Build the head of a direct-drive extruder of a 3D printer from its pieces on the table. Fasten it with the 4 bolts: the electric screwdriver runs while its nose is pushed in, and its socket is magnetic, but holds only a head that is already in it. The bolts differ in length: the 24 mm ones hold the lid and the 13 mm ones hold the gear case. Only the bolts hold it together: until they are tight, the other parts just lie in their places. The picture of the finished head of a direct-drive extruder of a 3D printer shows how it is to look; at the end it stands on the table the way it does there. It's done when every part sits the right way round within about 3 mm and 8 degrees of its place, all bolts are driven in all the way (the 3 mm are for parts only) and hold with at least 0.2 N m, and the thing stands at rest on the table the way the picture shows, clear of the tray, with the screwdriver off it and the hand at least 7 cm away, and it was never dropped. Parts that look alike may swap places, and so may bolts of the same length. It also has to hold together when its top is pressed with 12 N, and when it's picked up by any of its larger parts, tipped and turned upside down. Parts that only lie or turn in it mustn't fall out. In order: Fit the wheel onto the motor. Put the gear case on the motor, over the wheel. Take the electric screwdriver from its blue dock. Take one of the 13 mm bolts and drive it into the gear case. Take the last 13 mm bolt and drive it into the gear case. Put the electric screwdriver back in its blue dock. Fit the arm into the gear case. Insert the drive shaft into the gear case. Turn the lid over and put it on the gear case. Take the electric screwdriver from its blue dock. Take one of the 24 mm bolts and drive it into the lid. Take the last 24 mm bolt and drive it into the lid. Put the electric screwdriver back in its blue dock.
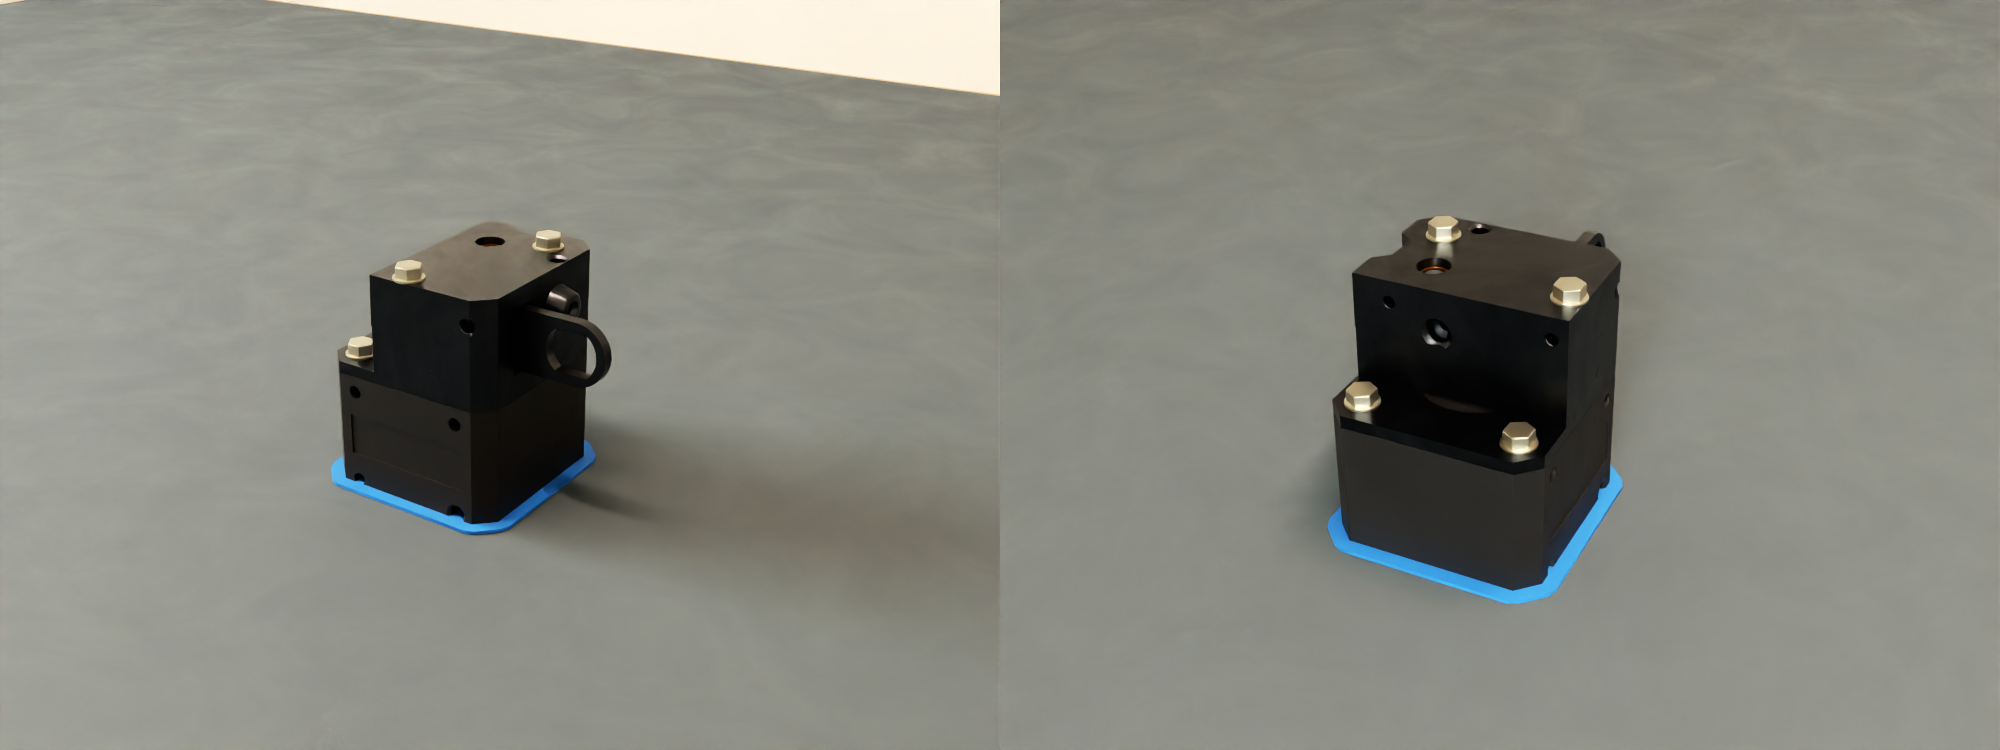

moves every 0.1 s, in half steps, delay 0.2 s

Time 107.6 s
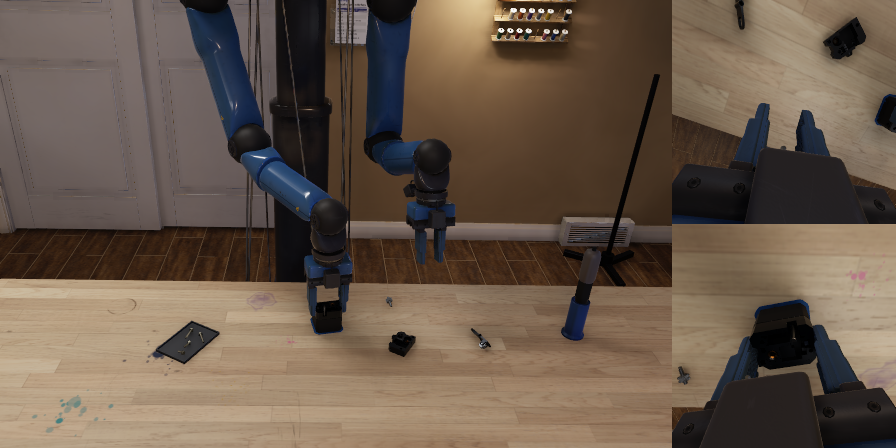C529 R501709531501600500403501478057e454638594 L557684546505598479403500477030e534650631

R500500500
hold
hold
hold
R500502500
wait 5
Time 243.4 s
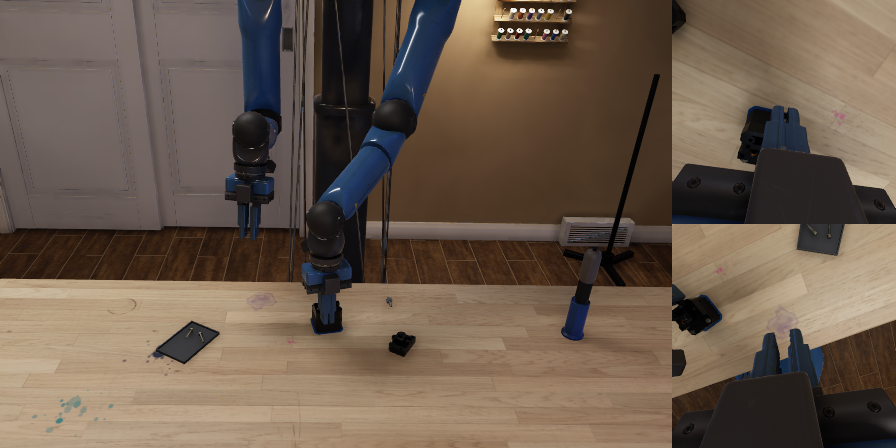C529 R458673547497598479402501518014e457639635 L502707521504600491404501471003e536619590

hold
hold
L500500502
hold
hold
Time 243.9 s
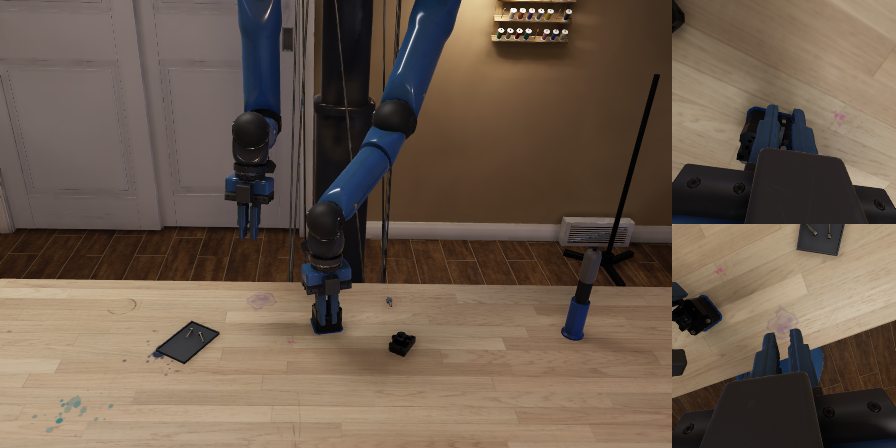C529 R458673547497598479402501518014e457639635 L502708520504600491404501471014e536619590

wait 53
L500492500
L500478502
L501464504498500500505
L503452506
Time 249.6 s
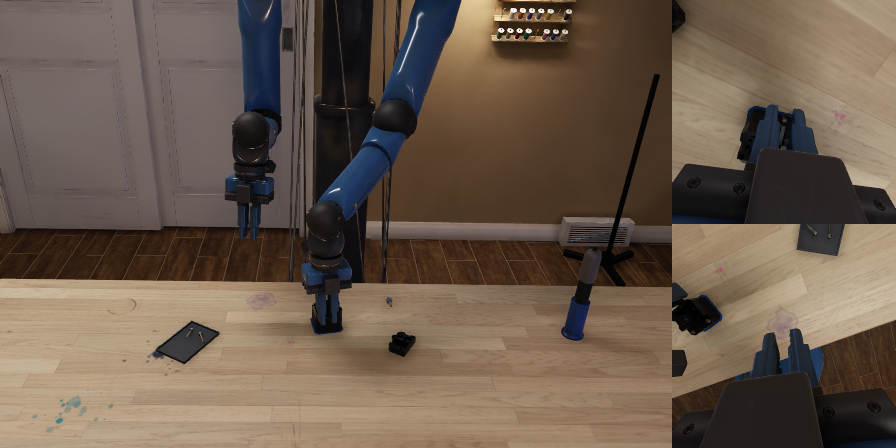C529 R458673547497598479402501518014e457639635 L502707521504600491404501471014e536620590

L513452516494504503519
L532462533489510508500
L549470548487514508528
L560472555489514506500
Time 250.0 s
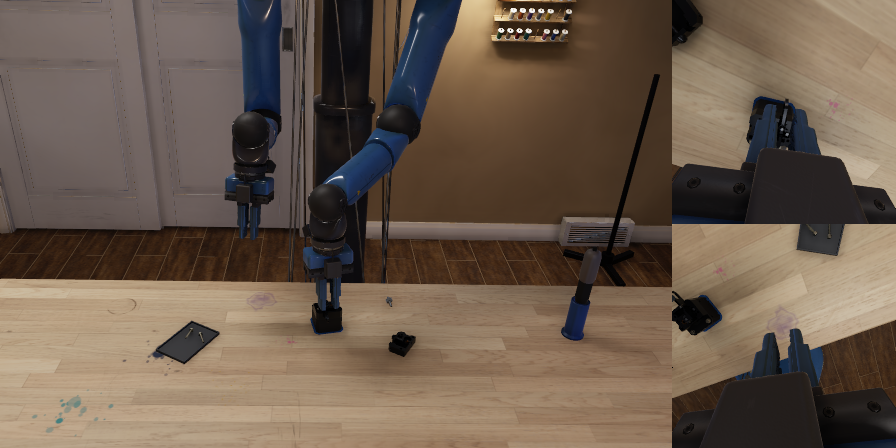C529 R457673547497598479402501518014e457639635 L503698522502599488404499472025e540625597

L565478560494514503526
L569492561500516500500
L569508561508516497520
L567524561515514493500
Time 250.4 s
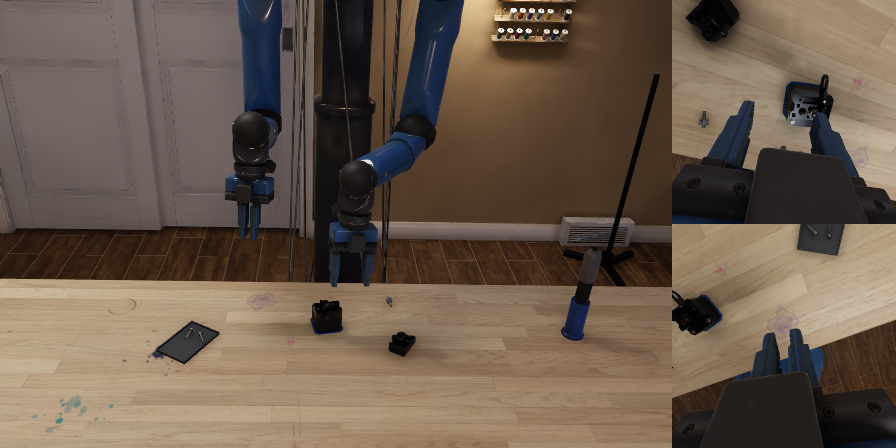C529 R458673547497598479402501518014e457639635 L515691534496598481402492483067e553636616

L561532560517512493503
L554532556517510495500
L546526545515508495500
L534518533511506496500
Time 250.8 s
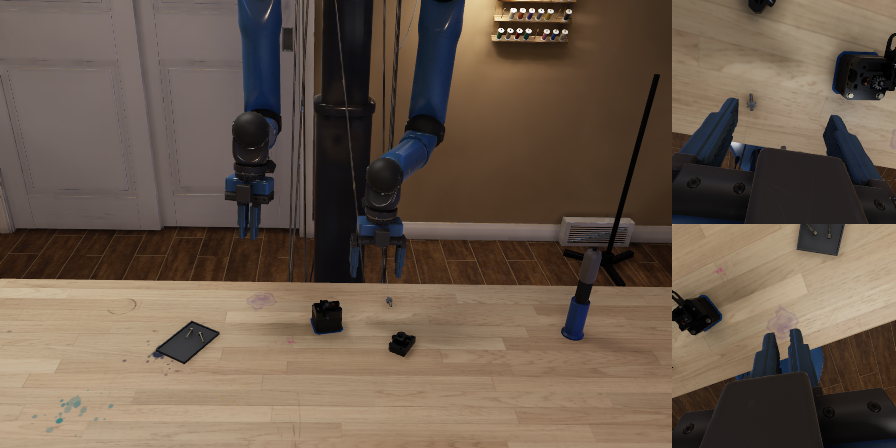C529 R458673547497598479402501518014e457639635 L529696548497599490400497493090e560638628

L520510521508504497500
L508504509
hold
L500500500
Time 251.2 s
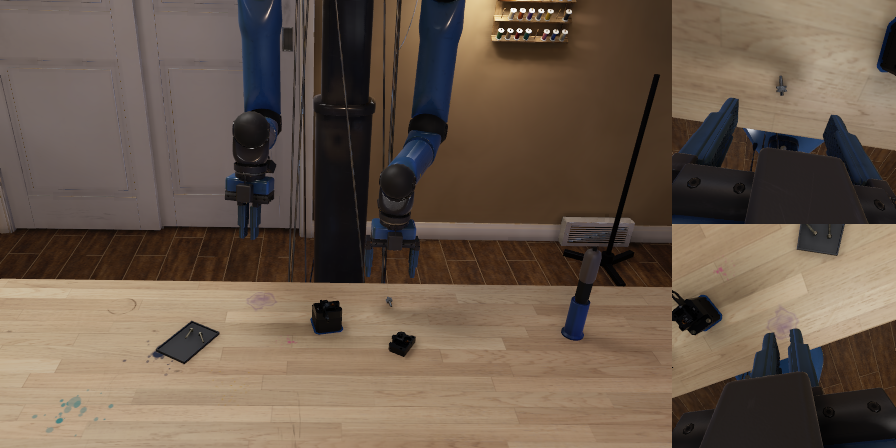C529 R458673547497598479402501518014e457639635 L537700555499600499400499498090e562639632

hold
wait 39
L500504498500496500477
L501514492500490500500
L504528485500482500460
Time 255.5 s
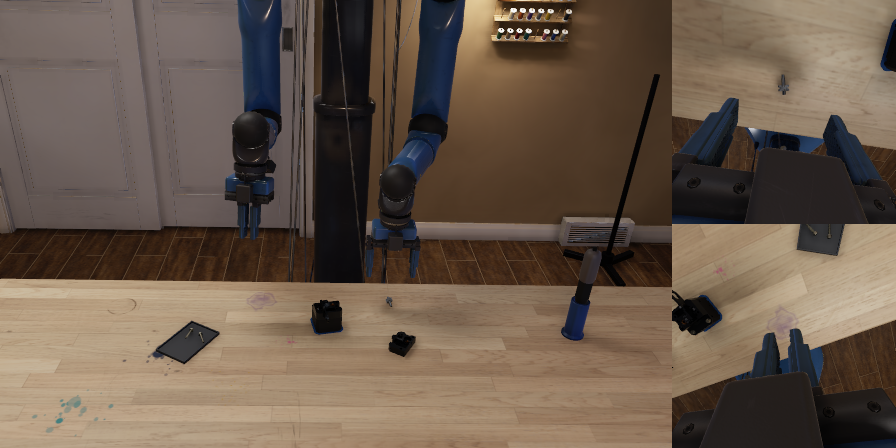C529 R458673547497598479402501518014e457639635 L537700556500600499400500498090e562639632

L506540477500472500460
L508540476500470500460
L507532481500476500460
L504522489500486500460
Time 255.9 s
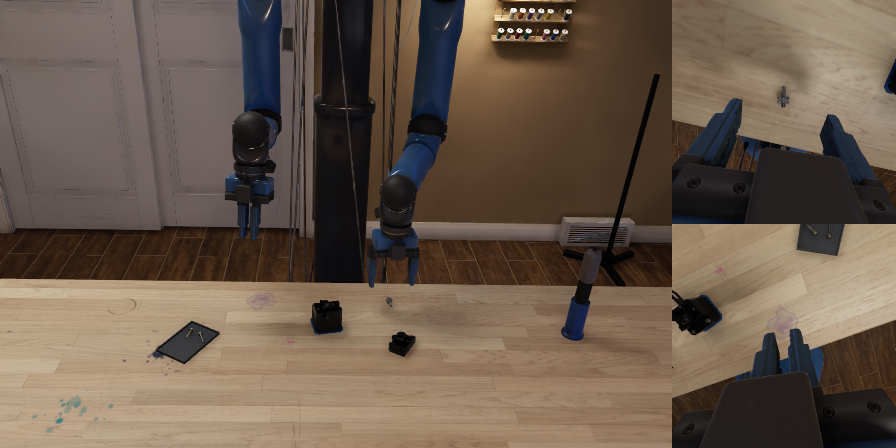C529 R458673547497598479402501518014e457639635 L538706553500600499401500484076e561639628

L501510496
hold
hold
hold
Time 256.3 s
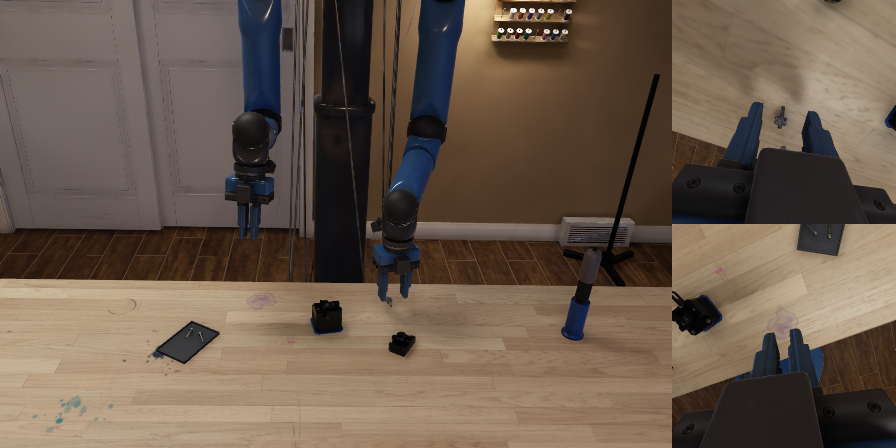C529 R458673547497598479402501518014e457639635 L539711550500600500404500472036e560638625

hold
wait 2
L500498500500498500500
hold
hold
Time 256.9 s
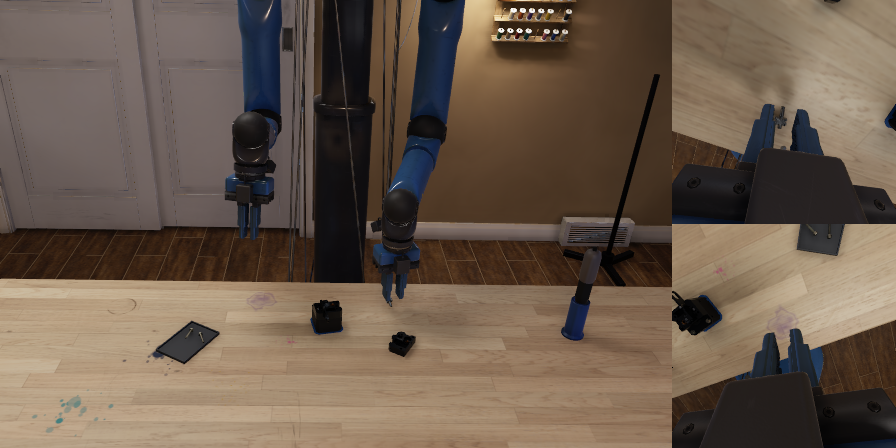C529 R458673547497598479402501518014e457639635 L539711550500600499404500472021e561638625

L500500500
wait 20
L500500500500500500497
L500510500500500500507
L500522500500502500504
L500528500
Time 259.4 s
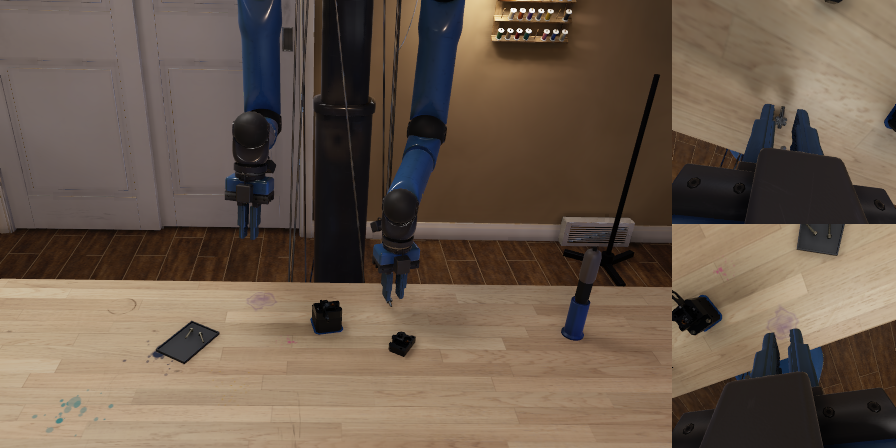C529 R458673547497598479402501518014e457639635 L539711550500600499404500472021e560638625

L500528500
L500524500
L500518500
L500510500
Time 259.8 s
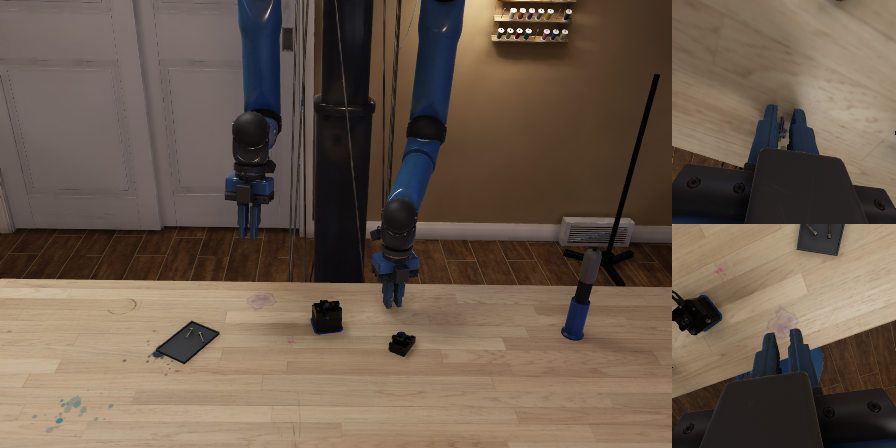C529 R458673547497598479402501518014e457639635 L539718550500600500404500472015e560638624

hold
L500500500500500500485
hold
hold
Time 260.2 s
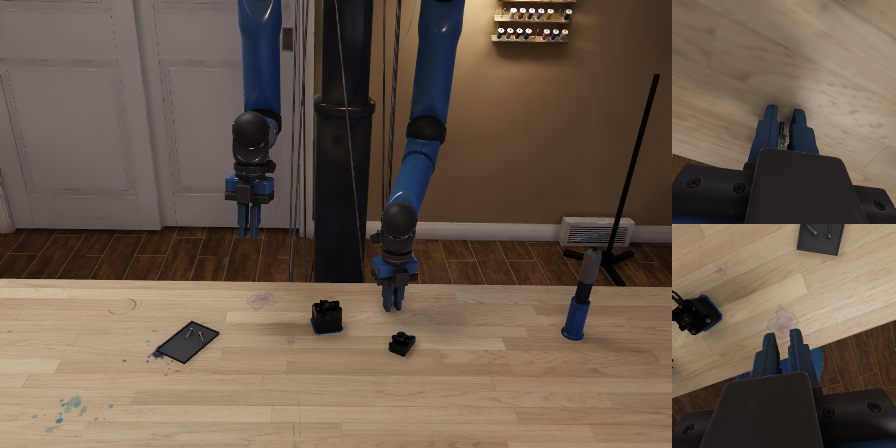C529 R458673547497598479402501518014e457639635 L539719549500600500404500472009e560638623

hold
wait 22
R500500500500500500505
R511500502498494500500 L500492500
R523502506494484501500 L500482500
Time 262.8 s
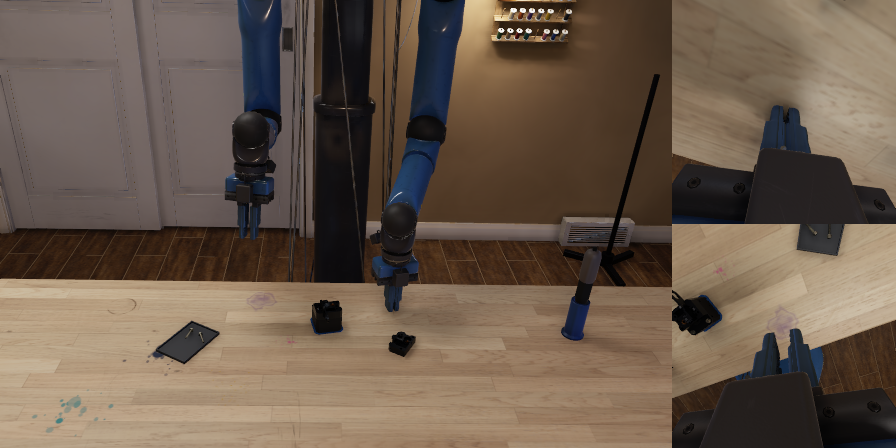C529 R458673547497598479402501518014e457639635 L539719549500600500404500472004e560638623

R543504513489470504500 L500468500
R560506516485460505503 L500454500
R574506518482452503500 L498448502501492508500
R583506520482446503504 L497450507503484516500
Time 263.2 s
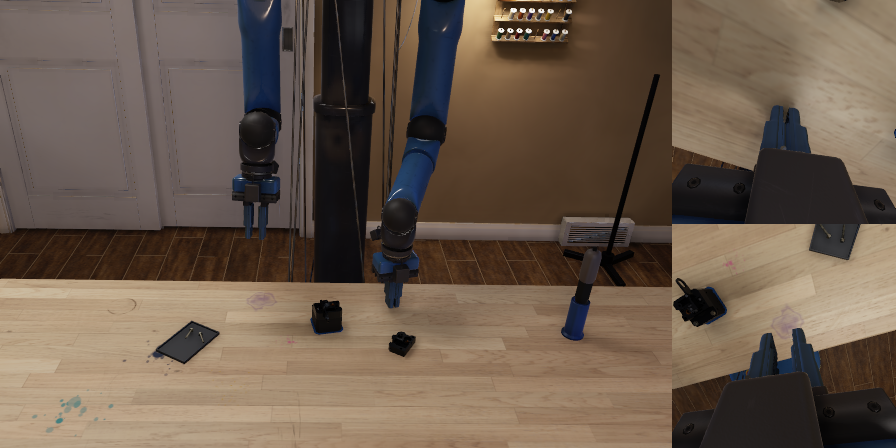C529 R463673548498597474400500506019e456639640 L539715549500600500404500472004e560638624

R587506521481444505500 L495460507504474522500
R587508521481446505503 L491472508505468528500
R587508523480446503500 L490478510506466534500
R590508525478444502503 L492478510508466533500
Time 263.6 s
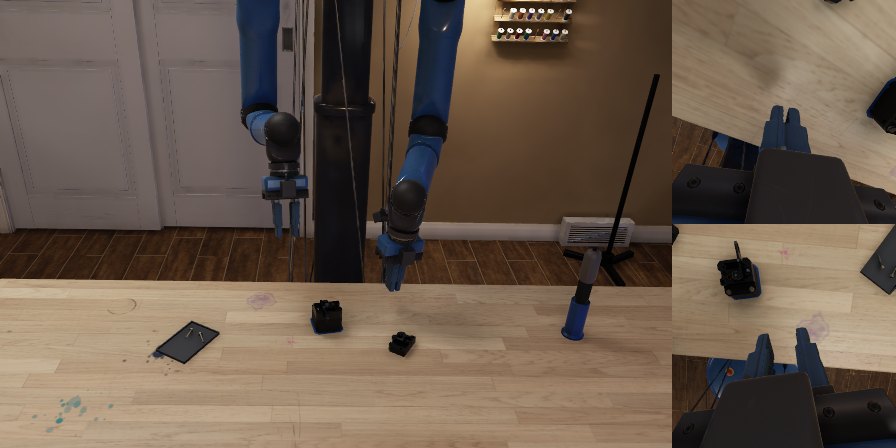C529 R480675553507592462406494467026e453638649 L538705550490599500408490461004e562638627

R592510527478444502500 L492478510510466533500
R594510526478446502500 L490478510512466532500
R596508526476446502500 L490478510512466532500
R596506526476446502500 L492478512514468532500
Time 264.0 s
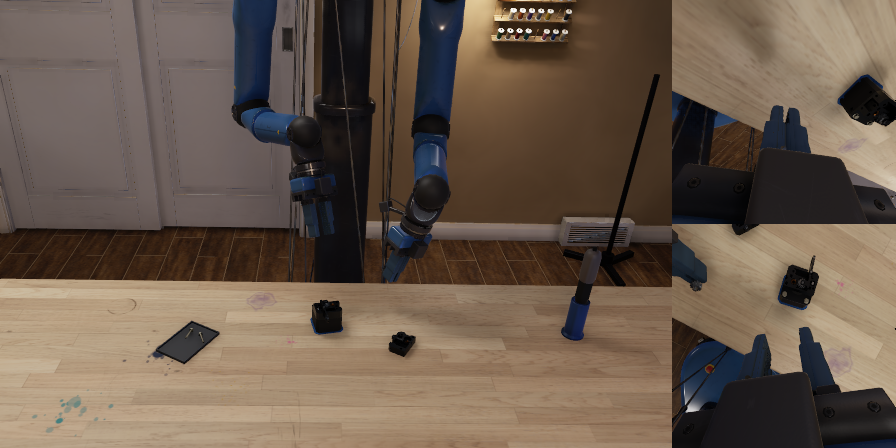C529 R500677559522586454427483434032e446637654 L536700552465594500426472438004e564639632

R584512516480456501500 L492480510513472530500
R569522500486470498504 L493482509513476526500
R545526490493484497500 L495486507510482521500
R522524488498494498500 L496490503506488513500
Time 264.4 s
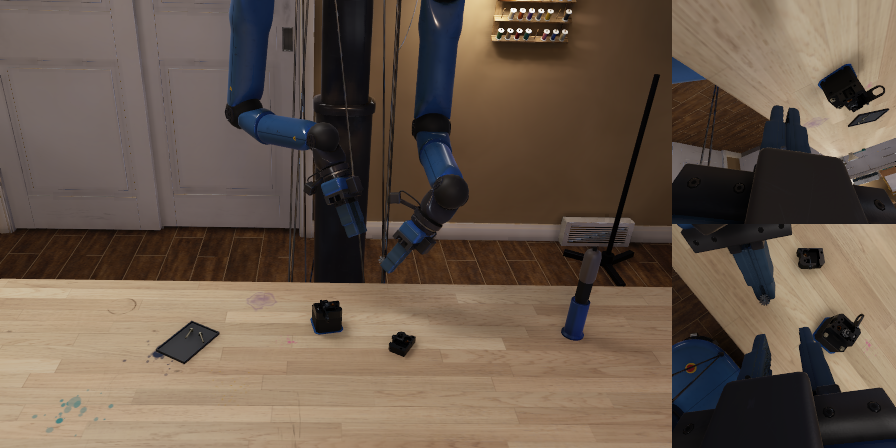C529 R519679564538578451456469416032e443637651 L534695555444583497452464420004e565639636

R508516490500498500500 L498496500503494506500
R502506498500500500497 L500498500500498502500
R500500500
hold
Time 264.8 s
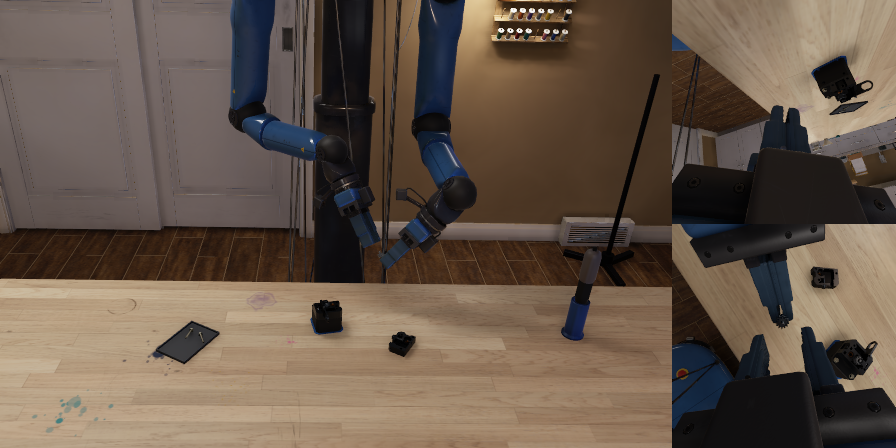C529 R526684562542577452463466414036e446638648 L533693556435576495464464414004e565639637

hold
hold
hold
hold
hold
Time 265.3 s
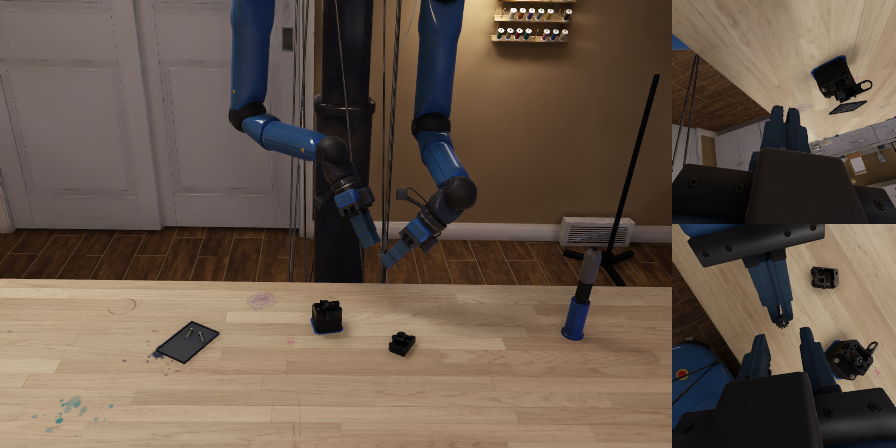C529 R526684562543576451462466414033e445638648 L533693556435576495464464414004e565639637

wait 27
R500500500500500500494
R505506495500498500500
R512514490498498502492
R514518487
R514518489 L500500500
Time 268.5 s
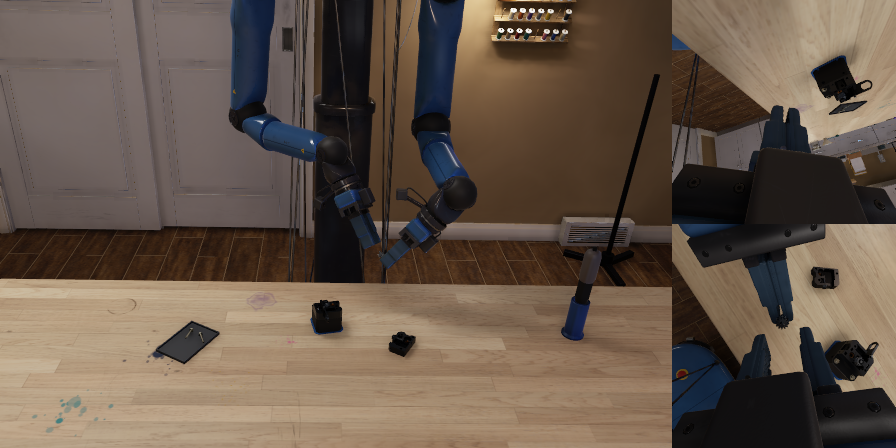C529 R526685561543576452463466414032e446638647 L533693556435576495464464414004e565639637

R510516490500498500500
R507514491
R501508494
R500502498
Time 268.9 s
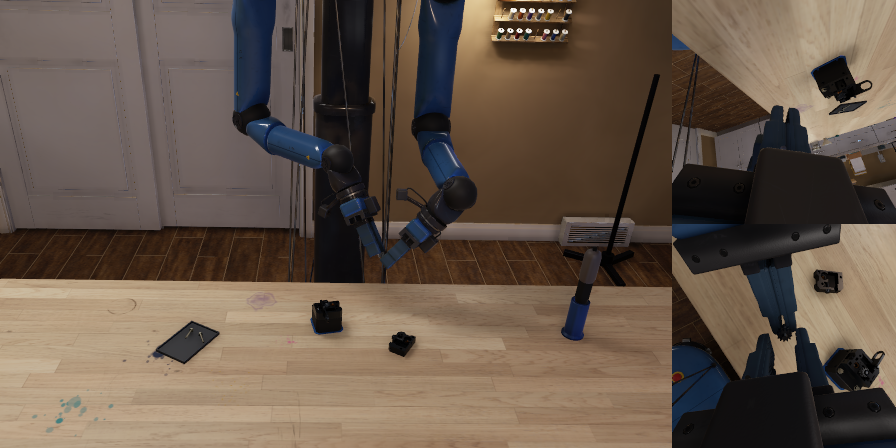C529 R529689559542576451464465413025e449639644 L533693556435576495464464414004e565639637

hold
R500500500500500500475
hold
hold
hold
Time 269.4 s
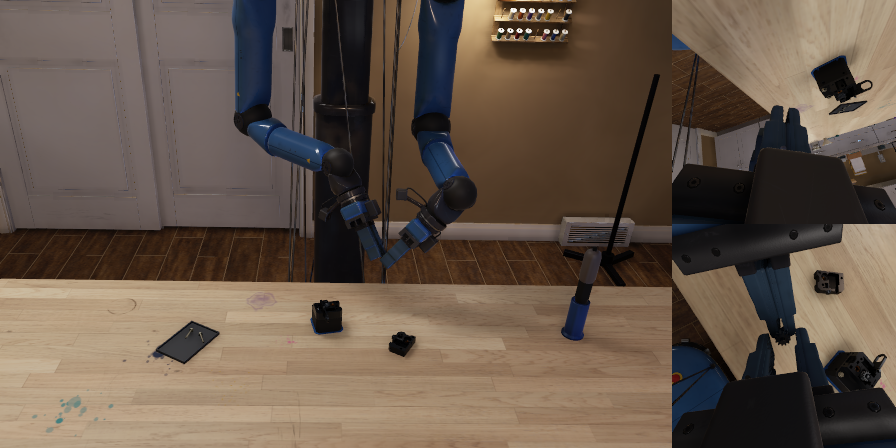C529 R530690558543576452464465413025e449639644 L533693556435576495464464414004e565639637

hold
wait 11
L500500500500500500514
L500500500500500500511
hold
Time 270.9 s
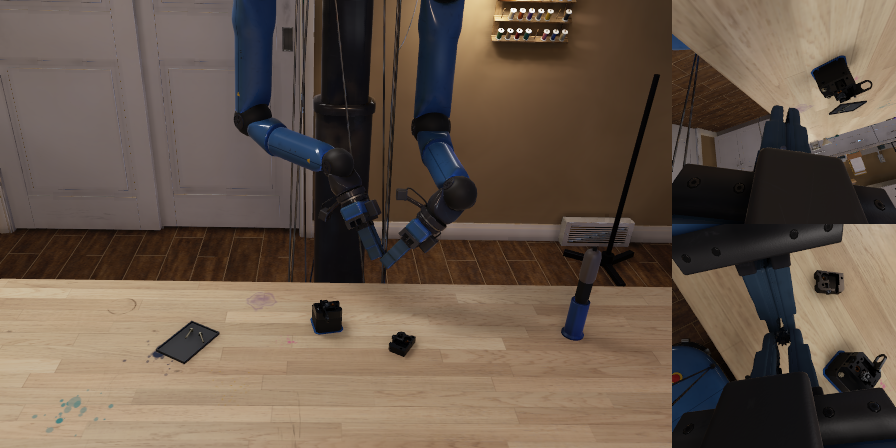C529 R530690558543576452464465413014e449639644 L533693556435576495464464414004e565639637

hold
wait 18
R500498502
R497494505 L504496501
R493488507500502500500 L508490501
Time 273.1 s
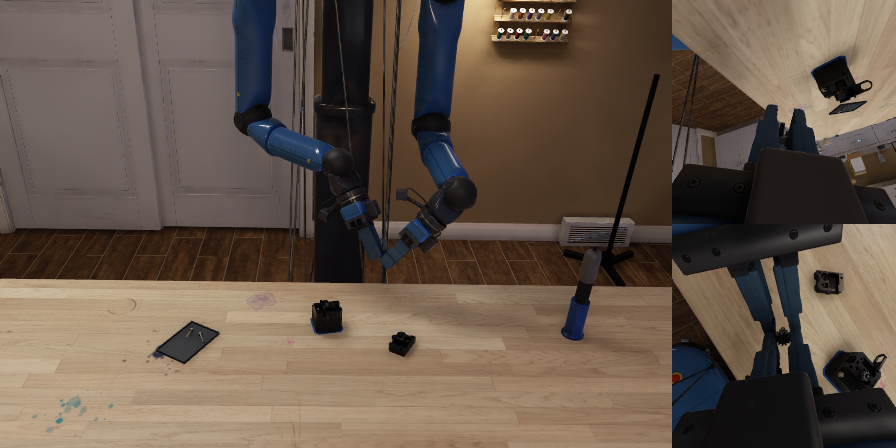C529 R530690558543576452464465413014e449639644 L533693556435576495464464414015e565639637

R490490504506510497500 L513484502
R487494496513522492500 L517478503
R483498485520536488500 L523474502
R482504477528546485500 L524472500500502498500
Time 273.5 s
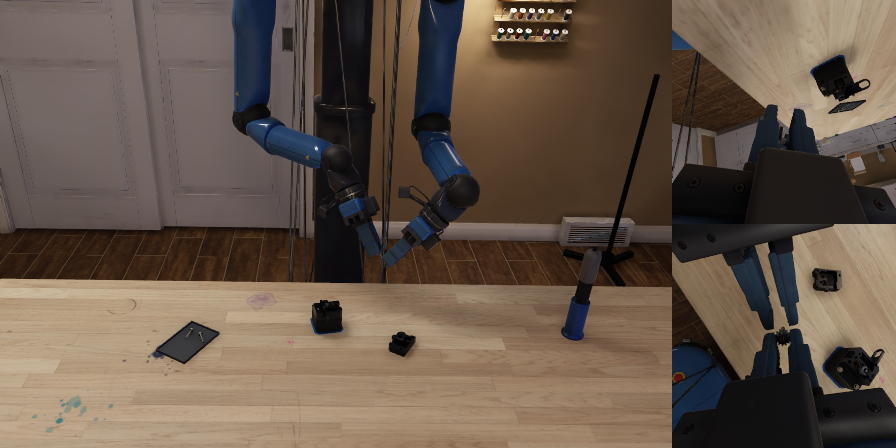C529 R528688559542577452461467414014e448638645 L535691556435576495464464414015e565639638

R481506475530550485500 L526474498495506493500
R481504475528550485500 L530478497487512486500
R478506477528552485500 L530484497482516481500
R478506479528554485500 L526488496482518477500
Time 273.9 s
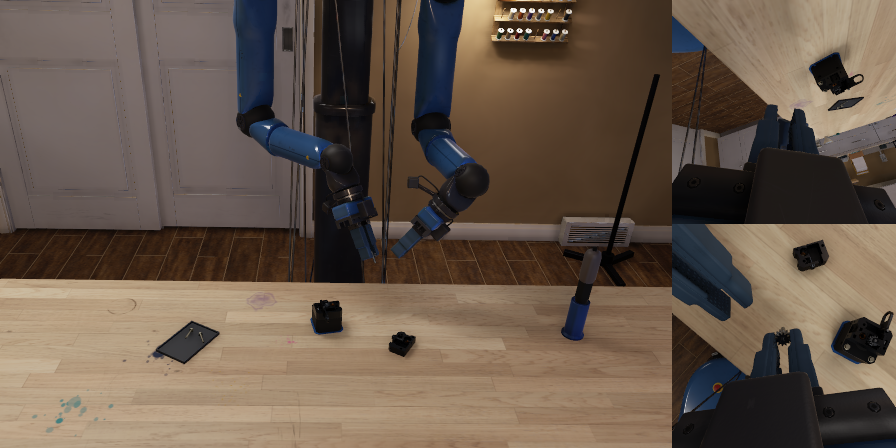C529 R525689555535582455432488427014e452639642 L540685556437578494462463415015e565639638

R480506479526554487500 L523490494481520475500
R482506477526554487500 L525490494481520475500
R482506477524554488500 L527490493484520476500
R480504479525556490500 L529488491484520476500
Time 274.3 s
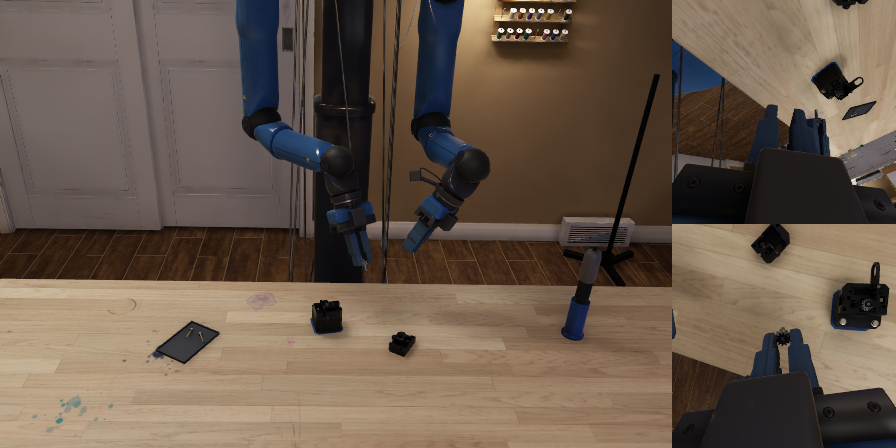C529 R520690550526588460409509460014e456639636 L547682555450586491444460427015e565639639

R480504479525556492500 L529488491485520474500
R480506479525556492500 L527488493487520474500
R480506479523556494500 L529486493487522474500
R480504479524556496500 L531486493489522473500
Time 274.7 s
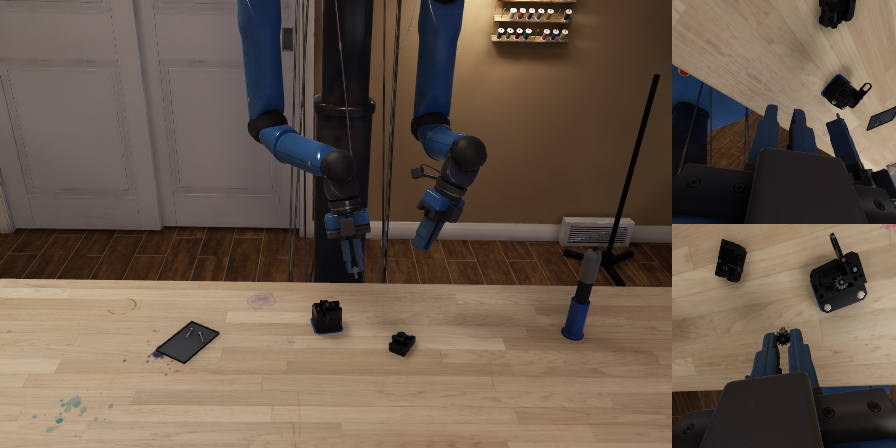C529 R516691545518593468402521504014e461639630 L553680553466593486427464442015e564639639

R480504479524556498500 L532486495491520473500
R480504479524556498500 L532486495491520473500
R480504479522556500500 L530486495493520473500
R480504479523556504500 L527486493496520474500
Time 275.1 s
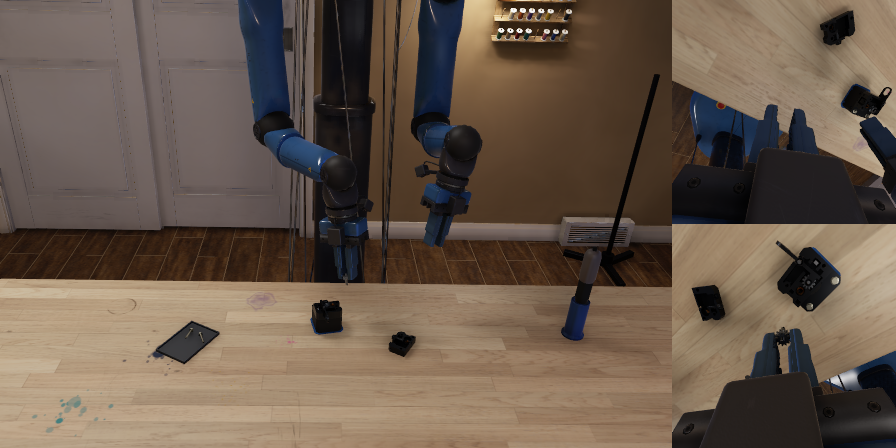C529 R512693540510597480415519549014e466637621 L560677552483597483413477457015e564639639

R483506483521552506500 L523488494496516478500
R485512486519544505500 L519492495497512482500
R491522493513528504500 L513496496498510486500
R498528498 L510496498499508492500
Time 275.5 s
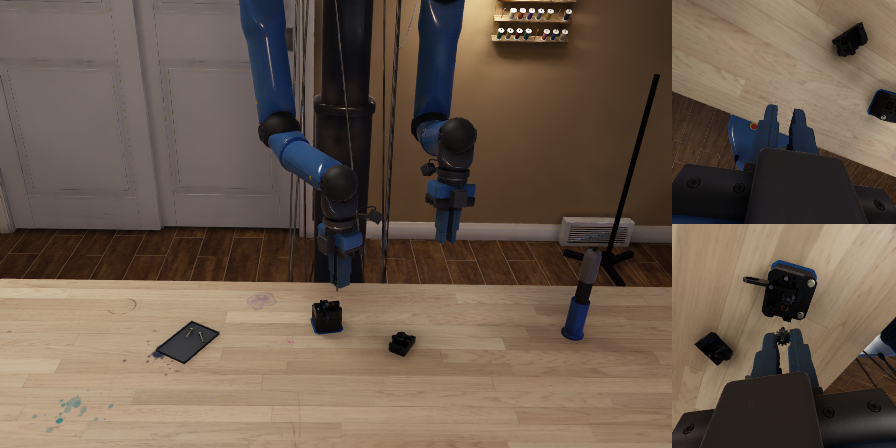C529 R507694535502600495442506582014e470634610 L566674551498598480404493472015e564639638

R500520500 L504496501499504496500
R500508502
L500500500
hold
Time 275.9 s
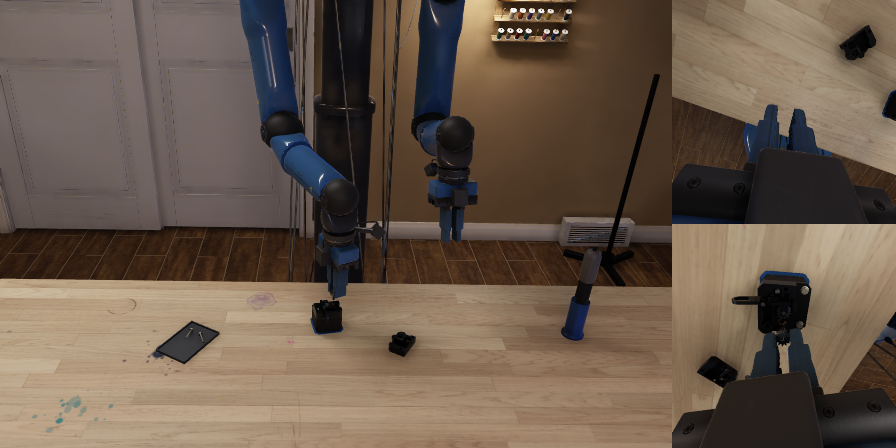C529 R506699534500600500453500588014e472633606 L568673550504598479403499477015e564639638

hold
hold
hold
hold
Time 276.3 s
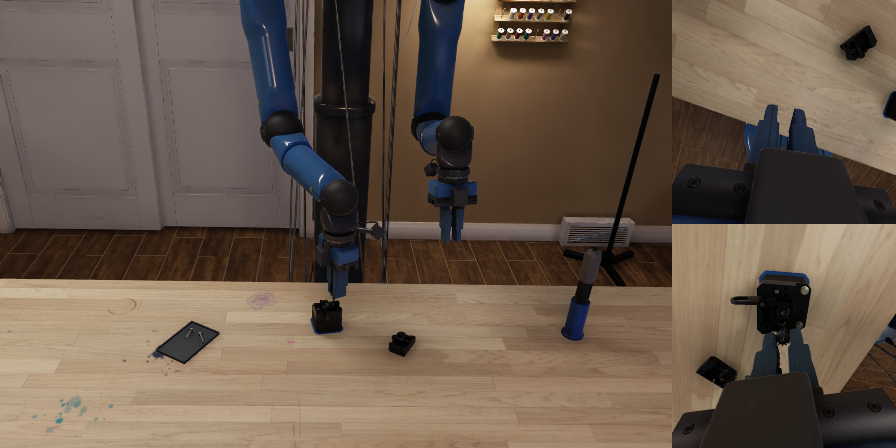C529 R506699534500600500453500588014e471633606 L568673550504598479403500477015e565639638

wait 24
R500500500
R498504500496502503500
R498508500
R500510500498500502500
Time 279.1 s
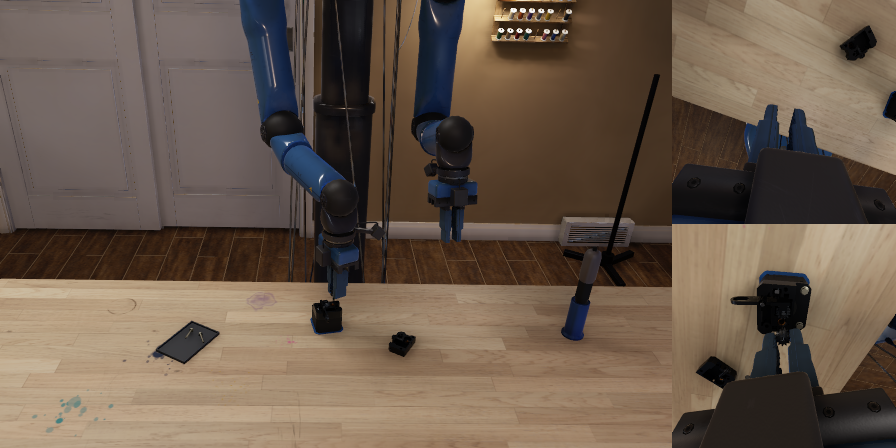C529 R506700534500600500453500588014e471633606 L568673550504598479403499477015e565639638

R500508498
R500504498
hold
R500502500
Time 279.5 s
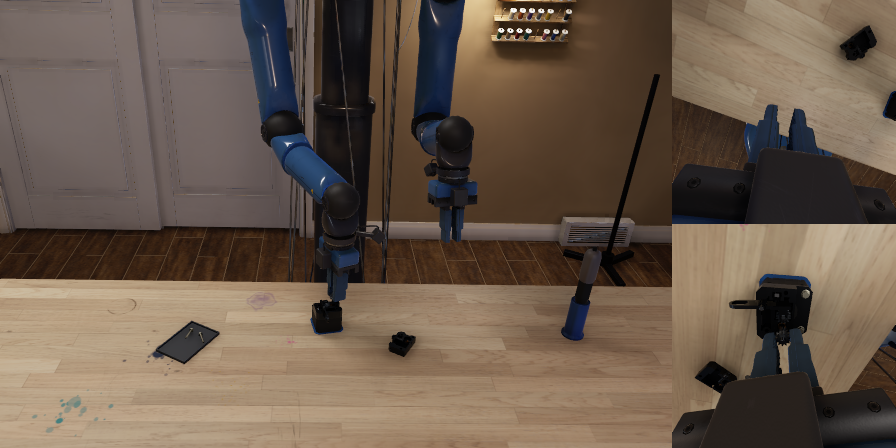C529 R506702534498600498453501588014e472633606 L568673550504598479403499477015e565639638

R500502500
R500502498
hold
R498502500
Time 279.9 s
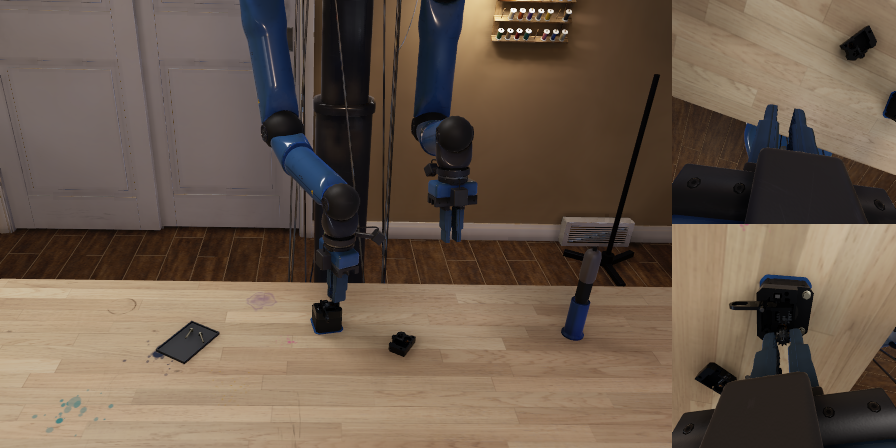C529 R506702534498600498453501588014e472633606 L568673550504598479403499477015e565639638

hold
R500502500
R502502500
R502504502
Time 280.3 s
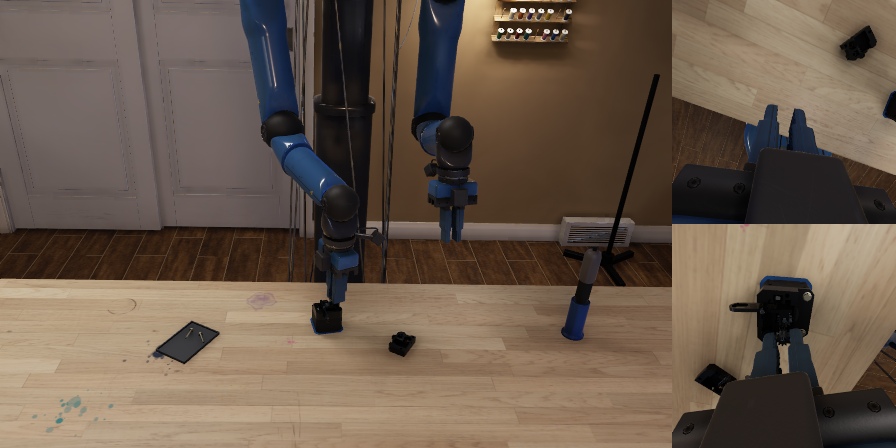C529 R506703534498600498453501588014e472633606 L568673550504598479403499477015e565639638

R500506502
R500508500
R500508500
R500508500
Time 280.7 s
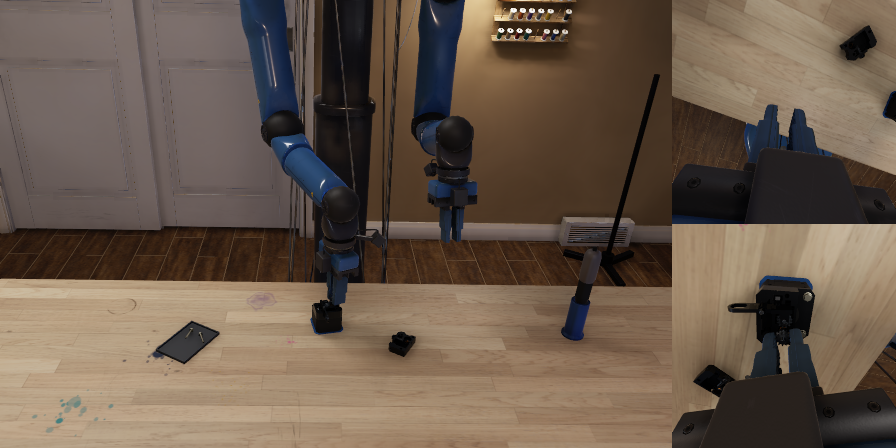C529 R506704534498600498453501588014e472633606 L568673550504598479403499477015e564639638

R500506500
R500504502
R500502502
R500502502
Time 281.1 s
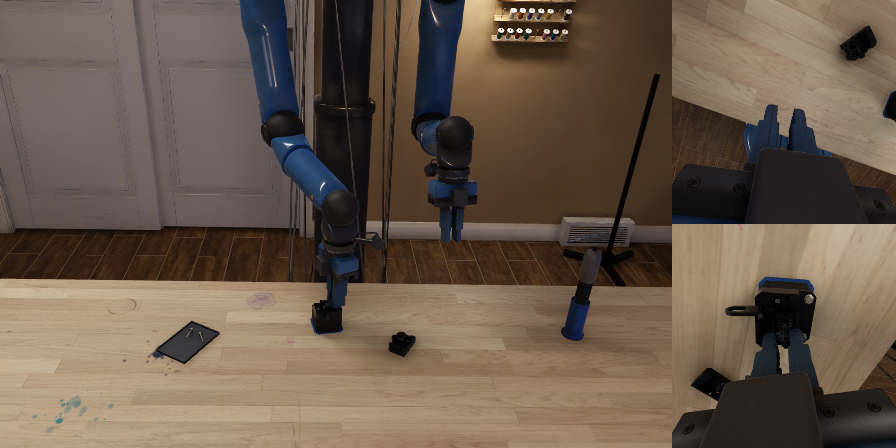C529 R506705534498600498453501588014e472632605 L568673550504598479403499477015e565639638

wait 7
R500502502500500500514
R500502502500500500511
hold
hold
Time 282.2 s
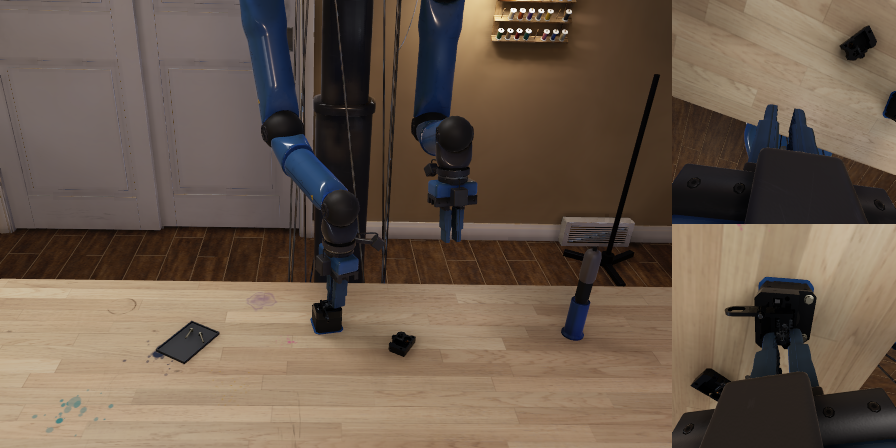C529 R506706534498600498453501588014e472632605 L568673550504598479403499477015e565639638

hold
hold
hold
hold
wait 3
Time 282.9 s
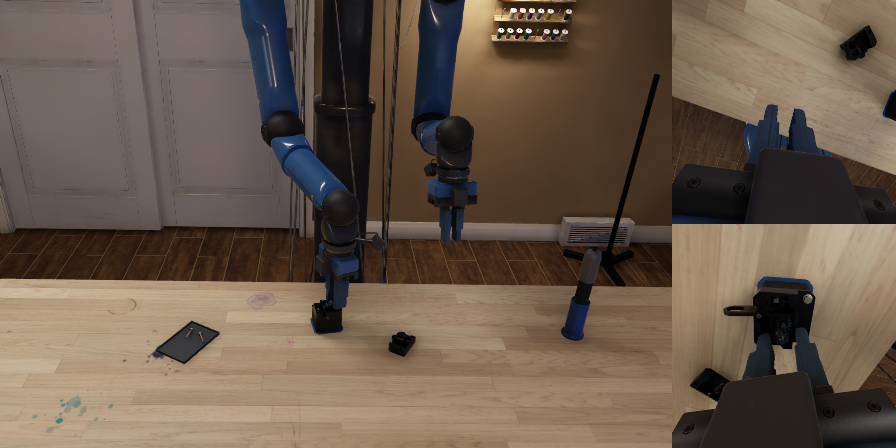C529 R506706534498600498453501588024e472633606 L568673550504598479403499477015e565639638

hold
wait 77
R500500498
R500492500
R502478500
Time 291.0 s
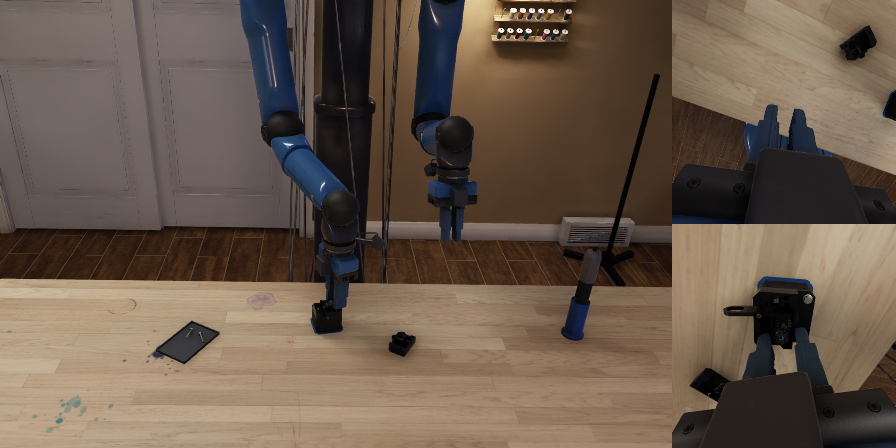C529 R506706534498600498453501588024e472633606 L568673550504598479403499477015e565639638

R502462500
R500450500
R498444498
R498444498
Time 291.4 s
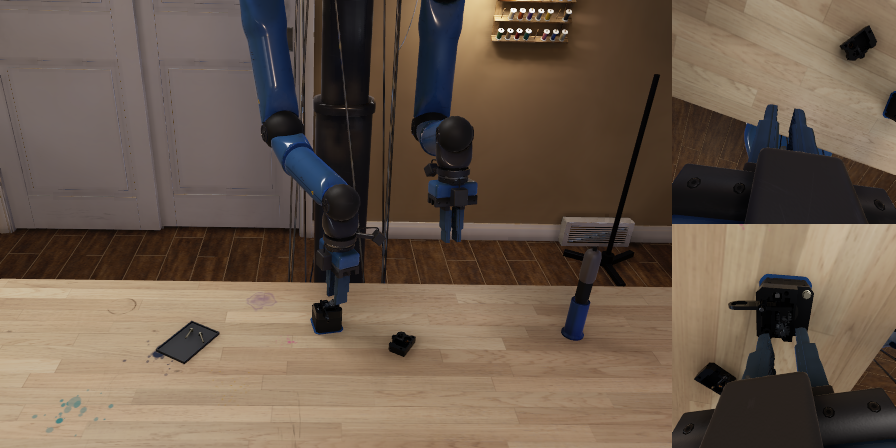C529 R506701534498600498453501588024e472633606 L568673550504598479403499477015e565639638

R498444498
R500444500
R500452500
R500464502
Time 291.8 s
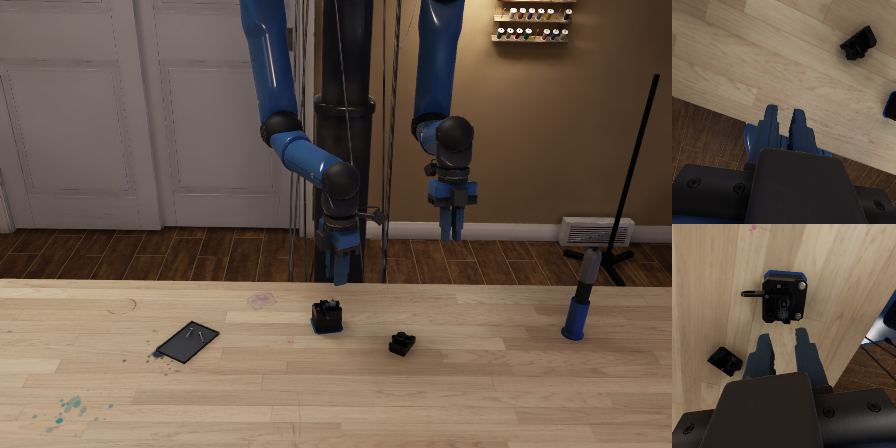C529 R506689534499600498453501588024e471633607 L568673550504598479403499477015e565639638

R500478502
hold
hold
hold
